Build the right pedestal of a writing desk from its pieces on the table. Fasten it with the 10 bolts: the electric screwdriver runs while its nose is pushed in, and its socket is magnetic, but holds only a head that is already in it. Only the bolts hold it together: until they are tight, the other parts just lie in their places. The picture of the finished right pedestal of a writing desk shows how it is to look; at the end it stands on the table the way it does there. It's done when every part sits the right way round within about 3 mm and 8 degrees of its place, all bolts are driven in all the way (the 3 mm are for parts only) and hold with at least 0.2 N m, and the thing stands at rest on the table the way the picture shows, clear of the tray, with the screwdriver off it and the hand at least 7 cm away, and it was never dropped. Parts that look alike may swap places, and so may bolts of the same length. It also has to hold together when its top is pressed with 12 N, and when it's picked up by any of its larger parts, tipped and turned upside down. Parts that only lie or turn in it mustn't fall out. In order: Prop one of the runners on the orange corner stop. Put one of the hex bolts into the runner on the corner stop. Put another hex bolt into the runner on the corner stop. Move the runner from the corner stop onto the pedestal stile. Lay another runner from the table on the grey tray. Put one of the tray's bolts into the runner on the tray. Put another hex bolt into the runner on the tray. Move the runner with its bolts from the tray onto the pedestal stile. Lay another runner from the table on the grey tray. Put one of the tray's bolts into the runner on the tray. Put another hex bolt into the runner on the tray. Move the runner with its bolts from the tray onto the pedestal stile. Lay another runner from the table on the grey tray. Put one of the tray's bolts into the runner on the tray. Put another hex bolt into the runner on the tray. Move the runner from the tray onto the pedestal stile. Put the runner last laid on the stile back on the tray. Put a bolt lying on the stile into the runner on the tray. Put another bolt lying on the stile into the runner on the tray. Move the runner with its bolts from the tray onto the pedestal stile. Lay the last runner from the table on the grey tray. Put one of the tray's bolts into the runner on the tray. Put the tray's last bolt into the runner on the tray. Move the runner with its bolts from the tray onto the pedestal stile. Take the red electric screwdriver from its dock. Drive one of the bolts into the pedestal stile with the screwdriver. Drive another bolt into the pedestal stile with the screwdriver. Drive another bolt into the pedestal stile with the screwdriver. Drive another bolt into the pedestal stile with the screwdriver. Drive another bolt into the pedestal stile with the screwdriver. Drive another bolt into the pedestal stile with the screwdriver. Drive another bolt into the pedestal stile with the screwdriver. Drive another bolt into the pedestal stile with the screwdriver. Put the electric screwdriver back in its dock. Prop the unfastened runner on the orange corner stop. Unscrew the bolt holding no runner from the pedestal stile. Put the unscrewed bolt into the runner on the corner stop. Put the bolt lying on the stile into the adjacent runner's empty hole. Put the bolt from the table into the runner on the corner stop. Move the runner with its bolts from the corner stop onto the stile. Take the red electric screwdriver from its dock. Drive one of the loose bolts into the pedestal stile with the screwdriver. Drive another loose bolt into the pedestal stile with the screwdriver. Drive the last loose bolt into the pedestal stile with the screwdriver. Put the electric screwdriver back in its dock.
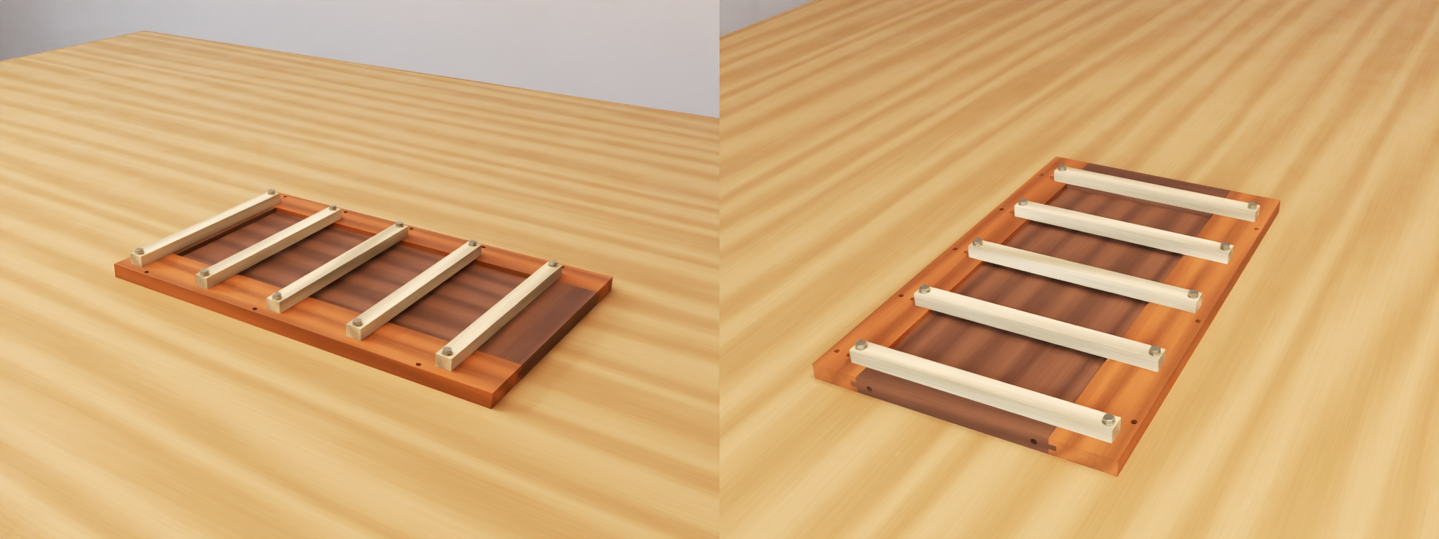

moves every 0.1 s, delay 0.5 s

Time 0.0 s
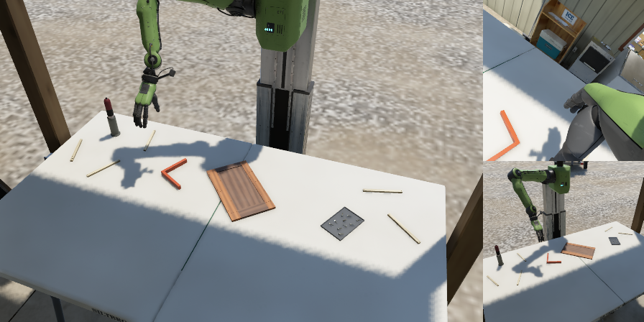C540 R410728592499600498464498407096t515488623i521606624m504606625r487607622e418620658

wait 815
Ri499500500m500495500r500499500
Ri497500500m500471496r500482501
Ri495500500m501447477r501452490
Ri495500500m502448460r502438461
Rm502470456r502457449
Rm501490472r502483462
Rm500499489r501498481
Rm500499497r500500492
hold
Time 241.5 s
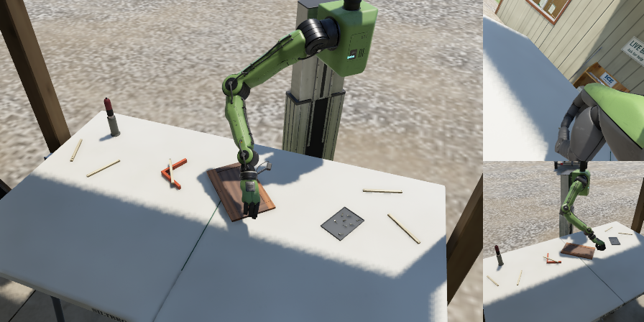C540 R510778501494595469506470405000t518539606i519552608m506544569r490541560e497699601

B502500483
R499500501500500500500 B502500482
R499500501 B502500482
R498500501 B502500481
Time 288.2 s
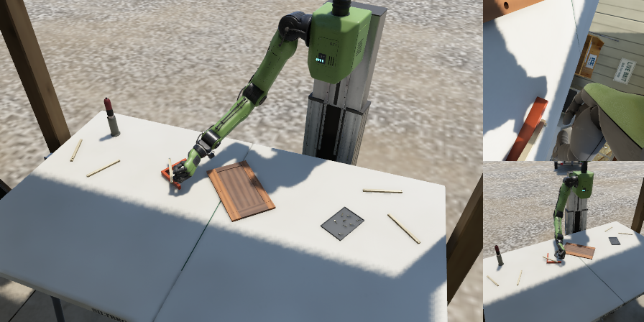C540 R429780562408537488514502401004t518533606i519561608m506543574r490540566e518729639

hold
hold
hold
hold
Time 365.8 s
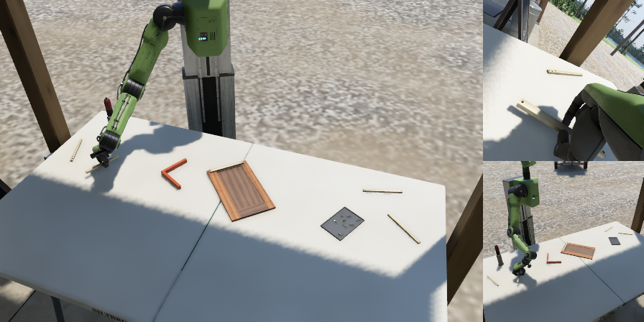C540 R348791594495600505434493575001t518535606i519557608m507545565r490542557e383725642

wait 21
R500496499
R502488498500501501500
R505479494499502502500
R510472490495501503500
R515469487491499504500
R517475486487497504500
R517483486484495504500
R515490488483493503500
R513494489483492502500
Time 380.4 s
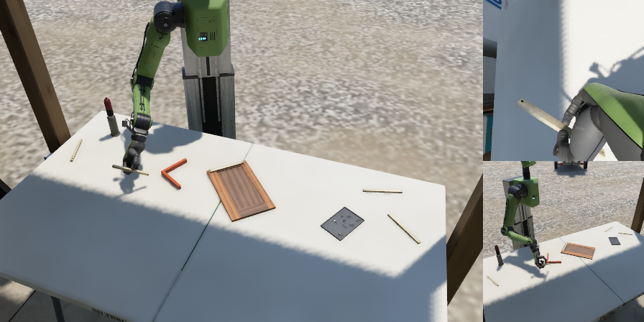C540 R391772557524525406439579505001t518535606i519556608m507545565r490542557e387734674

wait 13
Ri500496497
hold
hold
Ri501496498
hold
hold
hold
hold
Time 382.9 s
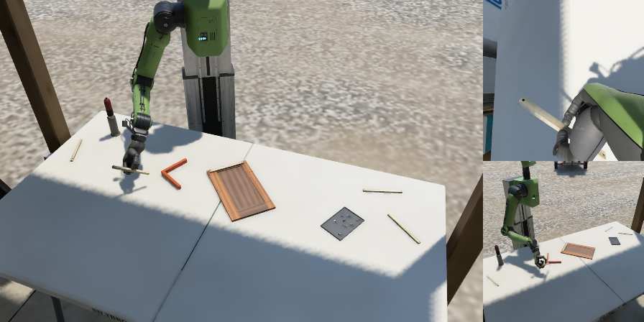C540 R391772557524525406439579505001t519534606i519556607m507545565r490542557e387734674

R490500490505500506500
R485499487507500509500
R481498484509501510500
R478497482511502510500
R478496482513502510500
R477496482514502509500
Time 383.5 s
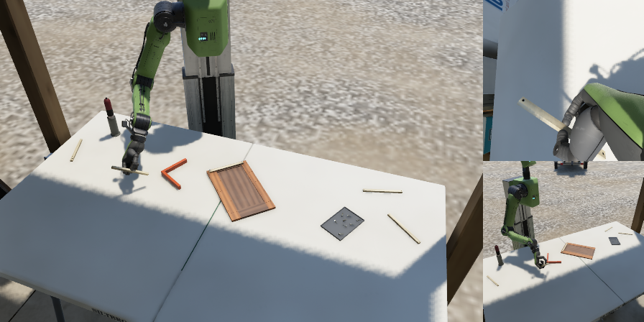C540 R390772556524527407437578506001t518535607i519556607m507545565r490542557e387734673

R479497483513502507500
R481497485512502505500
R485497489509502503500
R489497493507502502500
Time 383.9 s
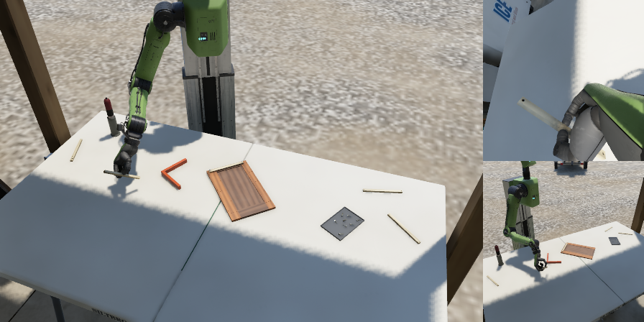C540 R380772549517544412426565518001t518535607i519556607m507545565r490542557e387732659

R493498497
R497499499501500501500
hold
hold
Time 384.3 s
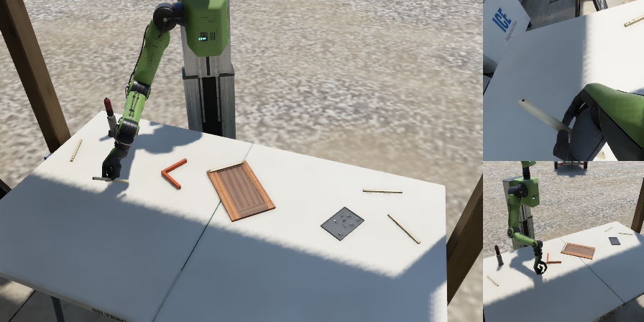C540 R372771542510561421421553532001t518535607i519556607m507545565r490542557e388729646

hold
hold
B500500502
R503499498500499500500 B500500508
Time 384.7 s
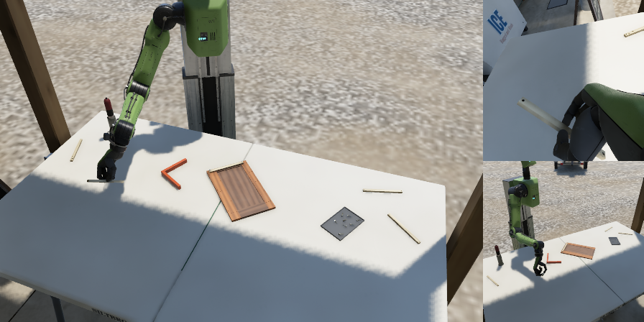C540 R369771541508565424421550535001t518535607i519556607m507545565r490542557e389728643

R509499494500498499500 B500500517
R515499490500497499500 B500500527
R519499489501495499500 B500500536
R520499490501495499500 B500500544
R520499491500496498500 B500500551
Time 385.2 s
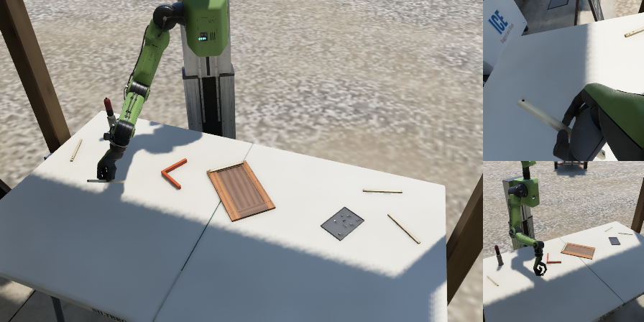C540 R371771540509565424420550533001t518535607i519556607m507545565r490542557e389728643

R519499492500496498500 B500500557
R518499494500496499500 B500500563
R517499496500496499500 B500500569
R516499497500496499500 B500500574
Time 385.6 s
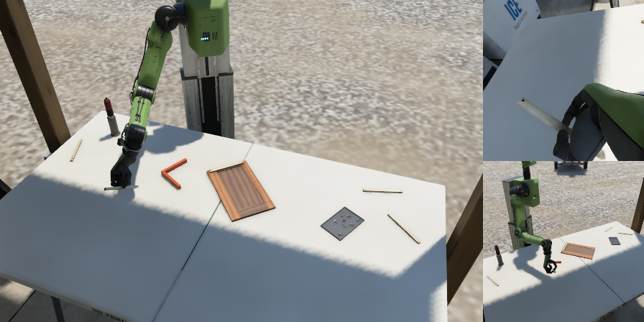C540 R395771528523565428417551520001t518535607i519556607m507545565r490542557e400728632

R514500498500497499500t500504498 B500500577
R511500499500498499500 B500500580
R508499500500498499500 B500500581
R506499501 B500500582
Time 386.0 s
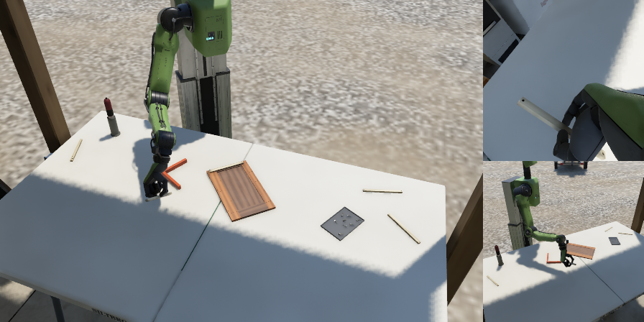C540 R436770517541565436415553499001t518535607i519556607m507545565r490542557e418729620

B500500581
B500500579
R498500500 B500500577
R496500499500501500500 B500500573
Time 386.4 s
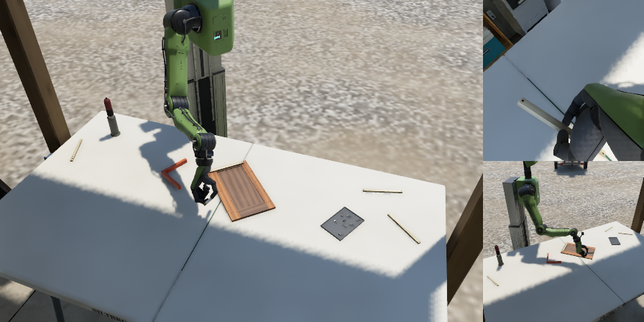C540 R485770516558564450420555476001t518535606i519556607m507545565r490542557e441729611

R493500498 B500500569
R491500496499502501500 B500500563
R488500495499503501500 B500500557
R486500494499504501500 B500500550
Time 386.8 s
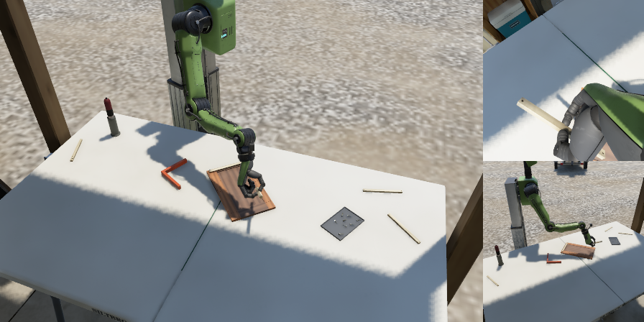C540 R528770526569564466428555458001t518535606i519556607m507545565r490542557e462729608

R485500492499504501500 B500500542
R484500491499504501500 B500500533
R483501490499504501500 B500500525
R482501489498505500500 B500500517
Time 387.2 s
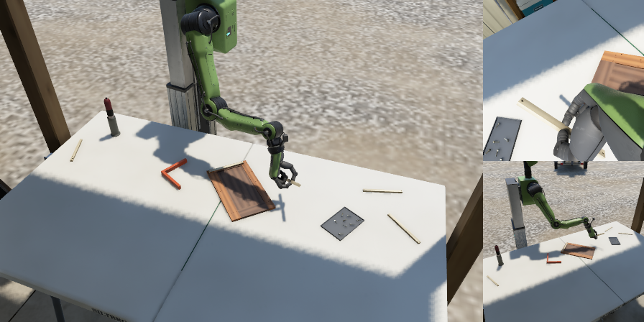C540 R557770540573565477435554446001t518535606i519556607m507545565r490542557e477729608

R481501488498505500500
R482500488498505501500 B504500501
R485501491499504501500 B511500499
R491501494 B520500500
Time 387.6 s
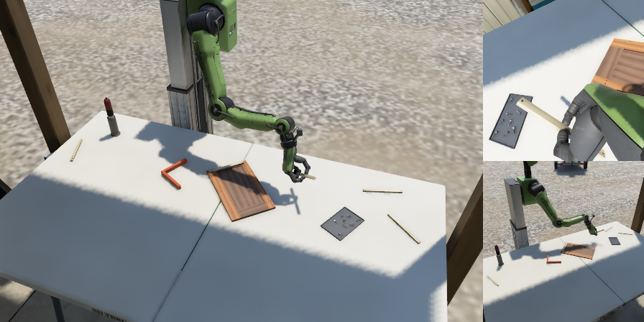C540 R566770546573565479437552442001t518535606i519556607m507545565r490542557e482728608

R497502496 B530500500
R500501498500501500500 B539500500
B546500500
B552500500
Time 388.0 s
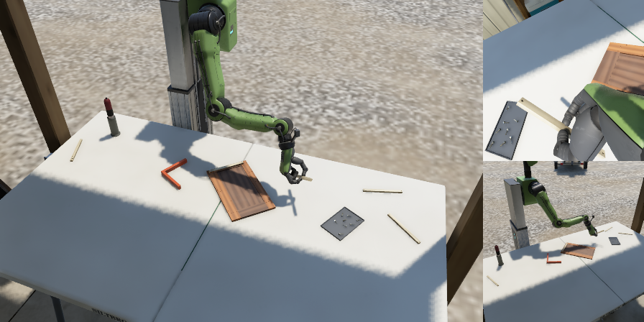C540 R562770543572565474434551444001t518535606i519556607m507545565r490542557e480728606

B558500500
B563500500
R502501500 B567500500
B568500500
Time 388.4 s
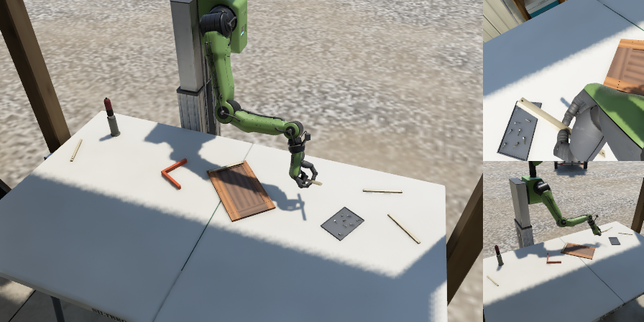C540 R576771536571565473433550445001t518535606i519556607m507545565r490542557e494728599

B569500500
B568500500
B566500500
B563500500
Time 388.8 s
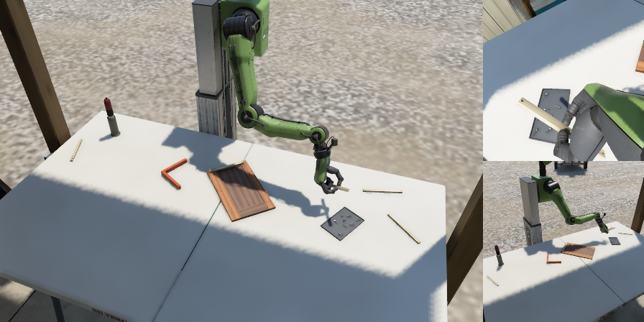C540 R602771527571565473433550445001t518535606i519556607m507545565r490542557e520728590

B559500500
B553500500
B546500500
B538500500
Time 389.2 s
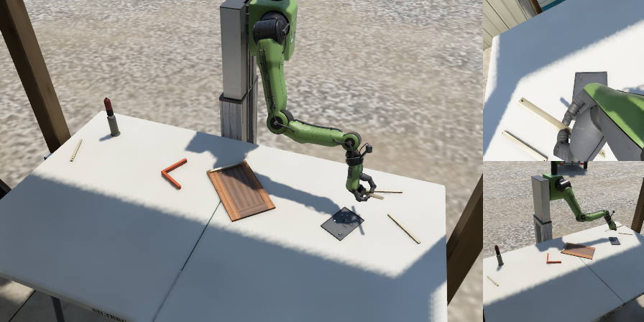C540 R630771517571565473433550445001t518535606i519556607m507545565r490542557e548728580

B529500500
B521500500
B511500500
R497499500 B504500496
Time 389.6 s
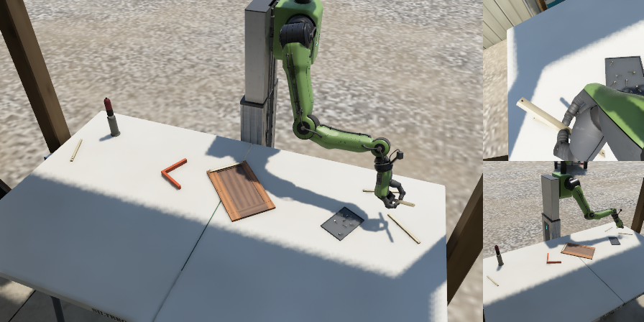C540 R650771509571565473433550445001t518535606i519556607m507545565r490542557e565728574

R492499497499501500500 B500500484
R482500491498504500500 B499500469
R477501488498506501500 B499500464
R484501492 B500500473
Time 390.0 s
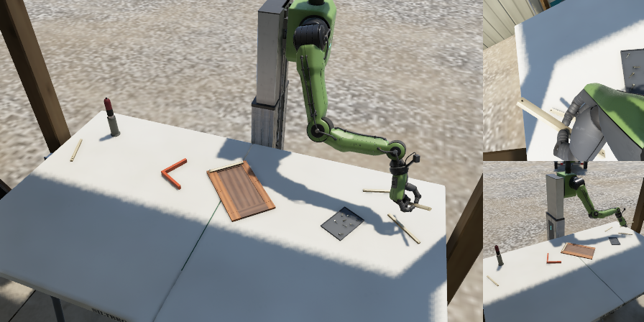C540 R661771505571565473433550445001t518535606i519556607m507545565r490542557e579728569

R503500501500499500500
R520498508501496499500
R523498510502495499500
R514499507
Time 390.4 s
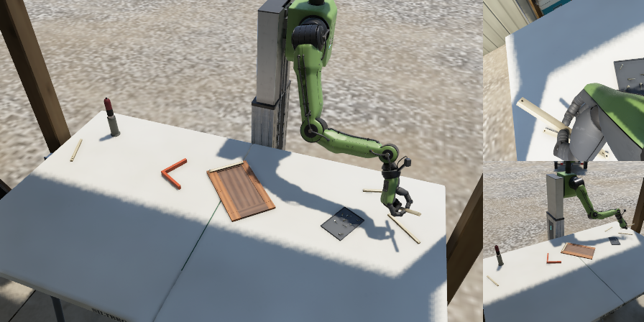C540 R643771496566565463426548453001t518535606i519556607m507545565r490542557e568727567

R505499503
R501499501500499500500
hold
hold
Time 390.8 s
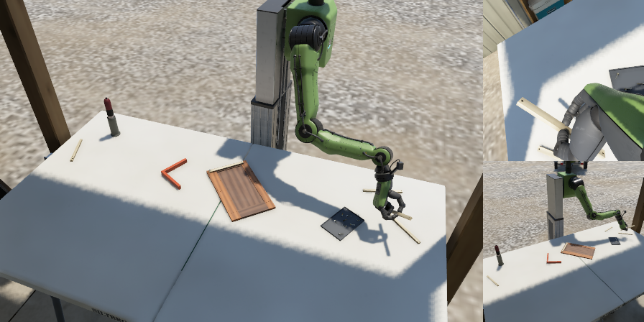C540 R645771496568565465428550452001t518535606i519556607m507545565r490542557e569728568

hold
hold
hold
hold
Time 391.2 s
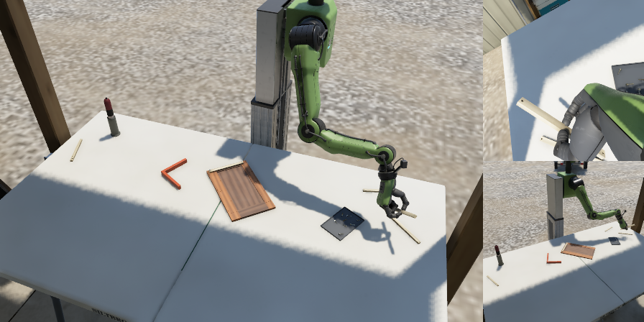C540 R646771497568565466428550451001t518535606i519556607m507545565r490542557e570728568

hold
R501494499499500500500
R502485497498499499500i500497499
R499477492497501500500
R493474488497503503500
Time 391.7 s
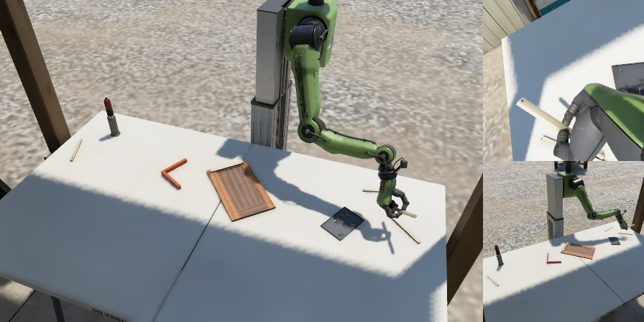C540 R646771497568565466428550451001t518535606i519556607m507545565r490542557e570728568

R484485487501505507500i501496498
R474503487504508511500
R469514489507510513500
R467518493509510514500
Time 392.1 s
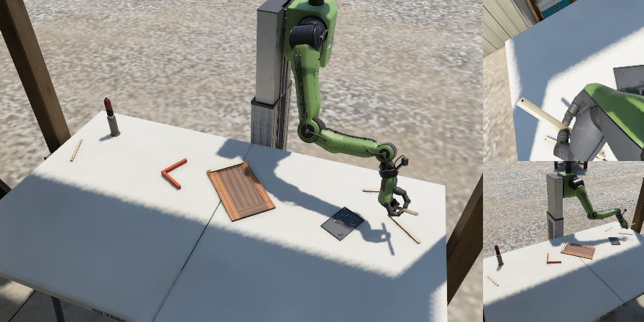C540 R646765495568564464428549450001t518535606i519557608m507545565r490542557e570727566

R466519497509510514500
R466519499509510513500
R466517501509510513500
R467515502509510513500
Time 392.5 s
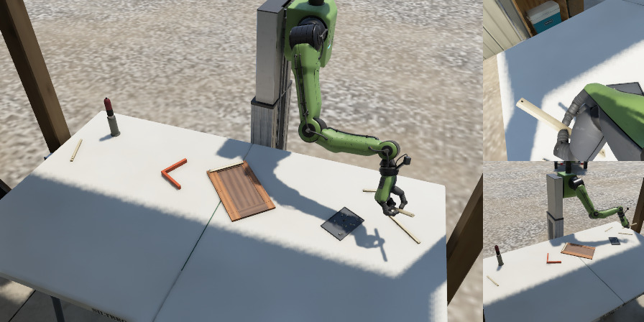C540 R636765490554575461417540461001t518535606i519557608m507545565r490542557e571724562

R467514505510510513500
R467513507510510513500
R468511509510510512500
R468510511510510512500
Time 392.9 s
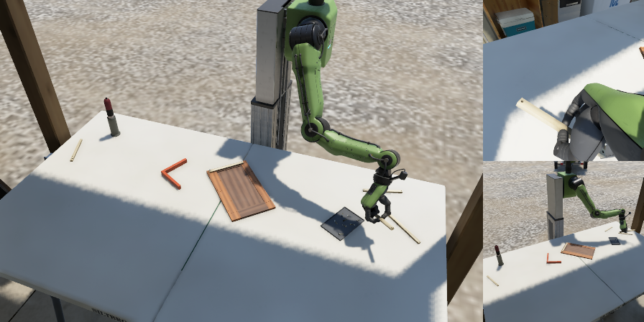C540 R620773490532588466406526479001t518535606i519557608m507545565r490542557e572722560

R468510512511510512500
R468510514511509512500
R470513517510508511500
R473516519509507510500
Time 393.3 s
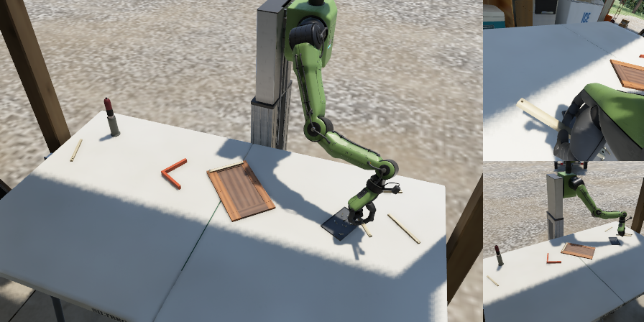C540 R607779492513596475401512494001t518535606i519557608m507545565r490542557e574720559

R481517518507503506500
R490516514504500503500
R496511508
R499504503
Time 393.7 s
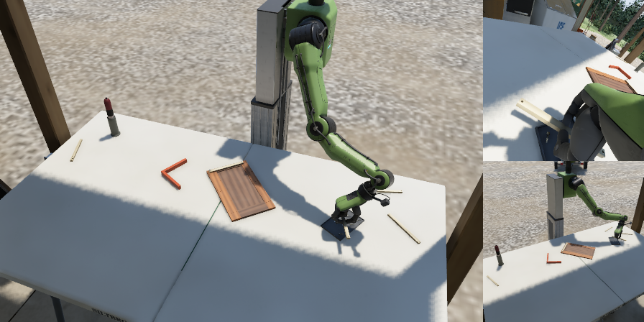C540 R591785500491599492401492510001t518535606i519556608m507545565r490542557e577719557

hold
R501500500
hold
hold
